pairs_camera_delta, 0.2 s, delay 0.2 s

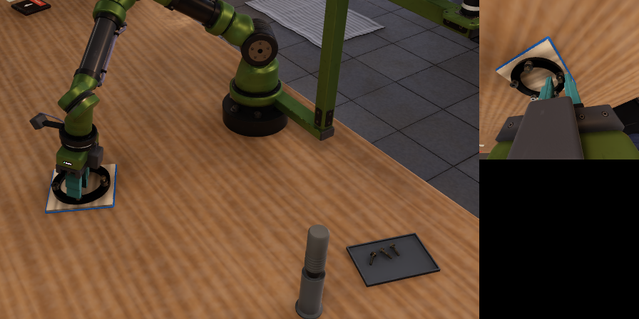R -335 56 1121, -21 73 65, -18 62 -76, 24. Camera 802, 0 -78 -63

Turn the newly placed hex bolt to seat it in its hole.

position x=-2 y=+4 z=+4 rotation rx=-1.7 ry=+2.9 rz=-12.4 grip=+1
